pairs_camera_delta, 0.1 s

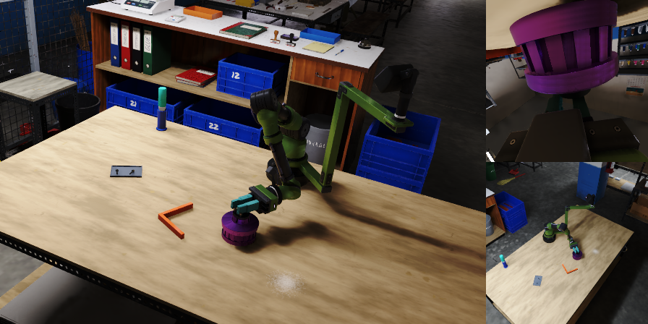R -16 138 1521, -81 21 -54, 57 44 -69, 22. Camera 948, 10 -87 -47

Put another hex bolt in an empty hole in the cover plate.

position x=+0 y=+0 z=+0 grip=-5
